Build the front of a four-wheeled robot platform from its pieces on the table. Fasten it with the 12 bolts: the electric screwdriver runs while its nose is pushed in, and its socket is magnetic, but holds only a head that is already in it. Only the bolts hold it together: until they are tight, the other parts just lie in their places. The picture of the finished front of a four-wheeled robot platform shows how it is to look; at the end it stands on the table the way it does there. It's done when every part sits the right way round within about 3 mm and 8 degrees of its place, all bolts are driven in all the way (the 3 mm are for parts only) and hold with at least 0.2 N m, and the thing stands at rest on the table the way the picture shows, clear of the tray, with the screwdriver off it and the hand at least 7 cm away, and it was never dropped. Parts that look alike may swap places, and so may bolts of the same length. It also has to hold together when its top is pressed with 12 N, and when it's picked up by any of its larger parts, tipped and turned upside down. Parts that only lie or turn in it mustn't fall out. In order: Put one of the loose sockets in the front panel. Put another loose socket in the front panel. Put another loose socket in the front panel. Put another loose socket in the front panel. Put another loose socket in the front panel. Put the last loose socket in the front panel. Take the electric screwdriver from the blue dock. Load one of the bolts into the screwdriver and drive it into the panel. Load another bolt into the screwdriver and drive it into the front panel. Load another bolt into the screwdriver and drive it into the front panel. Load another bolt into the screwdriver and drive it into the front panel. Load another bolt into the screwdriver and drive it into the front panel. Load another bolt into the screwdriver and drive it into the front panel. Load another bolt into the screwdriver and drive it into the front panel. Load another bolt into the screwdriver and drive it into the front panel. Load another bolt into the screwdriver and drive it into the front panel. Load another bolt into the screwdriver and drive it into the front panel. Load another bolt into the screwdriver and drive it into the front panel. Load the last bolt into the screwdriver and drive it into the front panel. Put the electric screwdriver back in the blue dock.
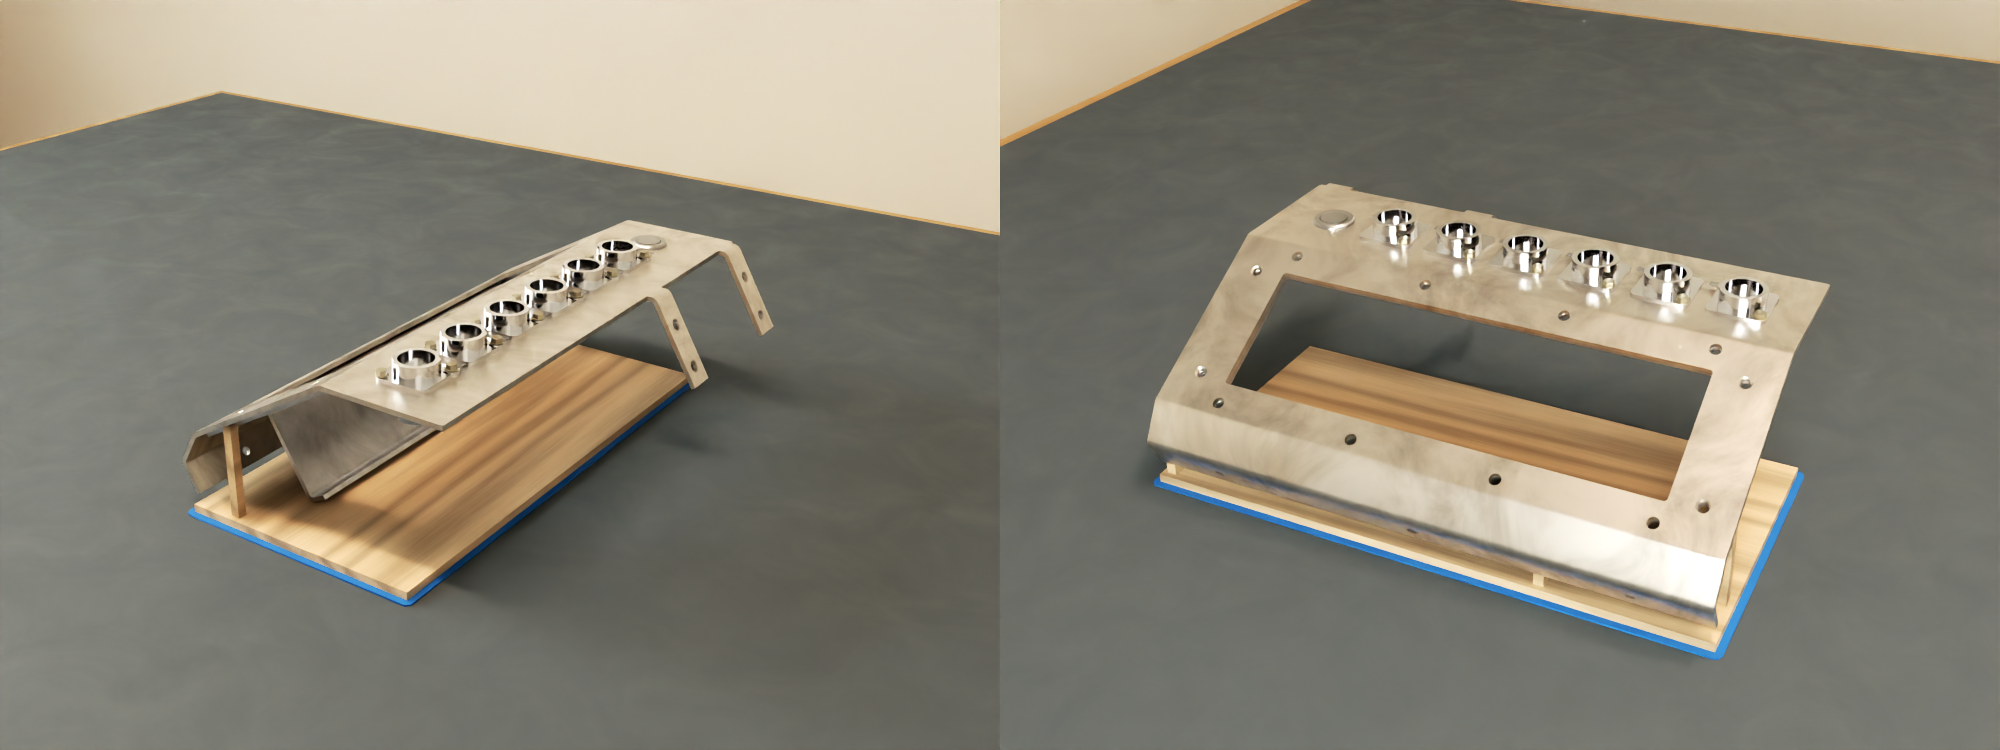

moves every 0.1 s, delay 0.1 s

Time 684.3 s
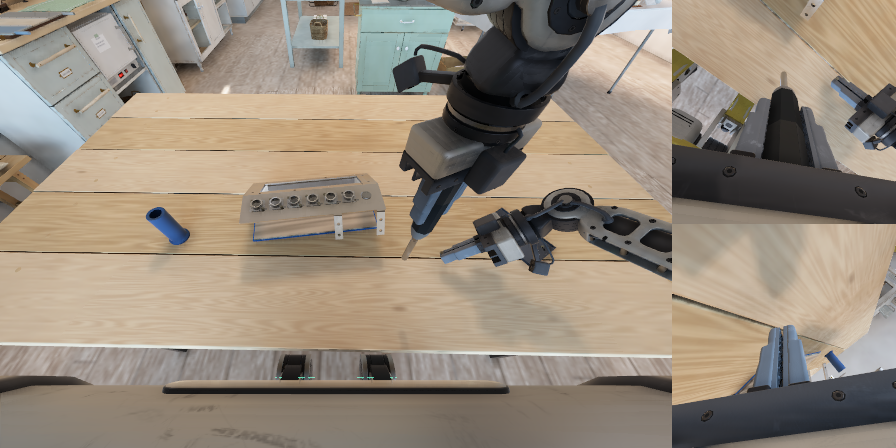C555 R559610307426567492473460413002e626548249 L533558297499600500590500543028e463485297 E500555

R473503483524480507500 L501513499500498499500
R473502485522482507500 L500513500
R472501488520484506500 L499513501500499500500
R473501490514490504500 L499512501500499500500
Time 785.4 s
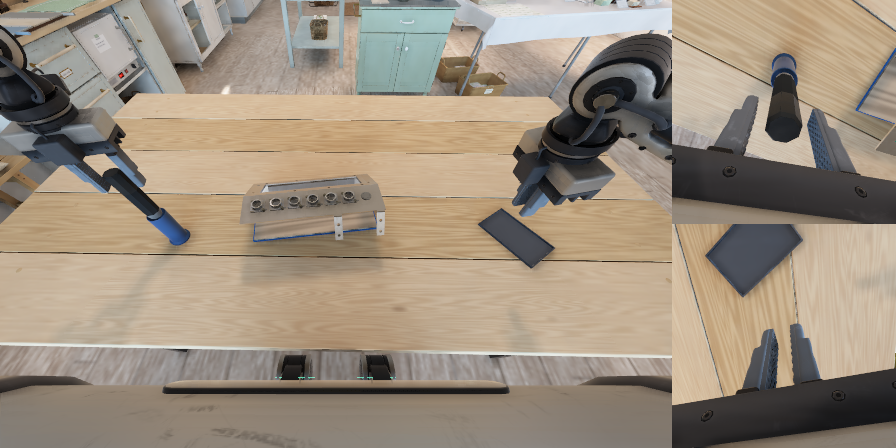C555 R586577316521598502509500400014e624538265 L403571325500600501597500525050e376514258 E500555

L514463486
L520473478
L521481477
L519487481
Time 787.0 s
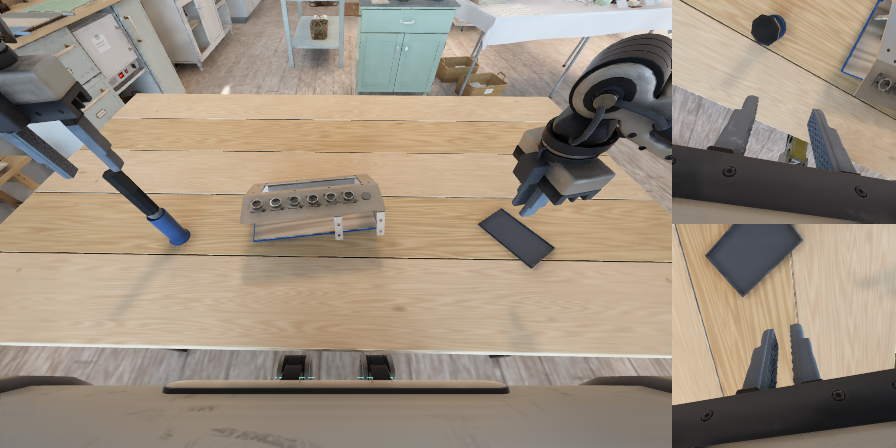C555 R586576316521598502509500400014e624538265 L415552313500600501597500525050e375512254 E500555

hold
hold
hold
hold
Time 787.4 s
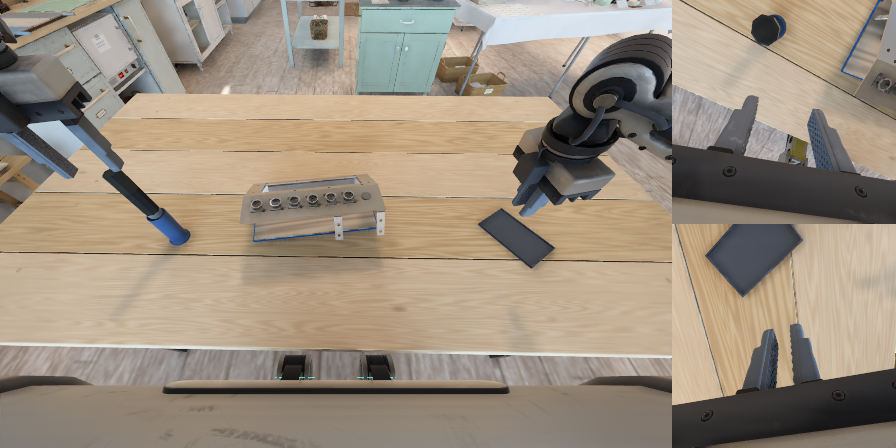C555 R586576316521598502509500400014e624538265 L415552313500600501597500525050e375512254 E500555

done
